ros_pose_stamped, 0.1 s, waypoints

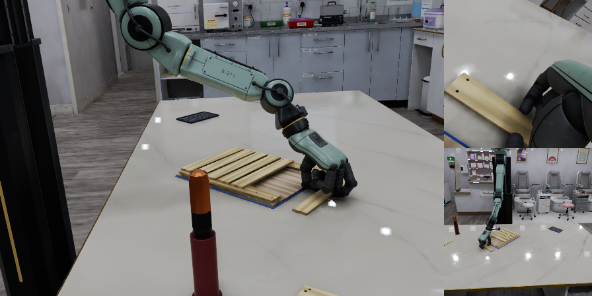R 642 -141 -3, 0 1 -100, 75 -66 0, 16, tips 23 32 128, 23 82 129, 8 52 83, -13 49 74. Base. Camera 398 -1089 445, 0 95 -32, 100 -2 -5
pose: {position: {x: 0.6421, y: -0.1414, z: -0.0034}, orientation: {x: -0.912, y: -0.409, z: -0.002, w: 0.003}}
gripper: {position: 0.0163}
thumb: {thumb_x: 0.0228, thumb_y: 0.0317, thumb_z: 0.1277}
index: {index_x: 0.0230, index_y: 0.0819, index_z: 0.1288}
middle: {middle_x: 0.0077, middle_y: 0.0522, middle_z: 0.0834}
ring: {ring_x: -0.0130, ring_y: 0.0486, ring_z: 0.0738}
base: {forward: 0.0000, left: 0.0000, turn_left: 0.000}

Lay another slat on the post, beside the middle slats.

pose: {position: {x: 0.6415, y: -0.1411, z: -0.0039}, orientation: {x: -0.912, y: -0.409, z: -0.002, w: 0.003}}
gripper: {position: 0.0011}
thumb: {thumb_x: 0.0228, thumb_y: 0.0361, thumb_z: 0.1267}
index: {index_x: 0.0236, index_y: 0.0774, index_z: 0.1278}
middle: {middle_x: 0.0082, middle_y: 0.0522, middle_z: 0.0795}
ring: {ring_x: -0.0130, ring_y: 0.0490, ring_z: 0.0708}
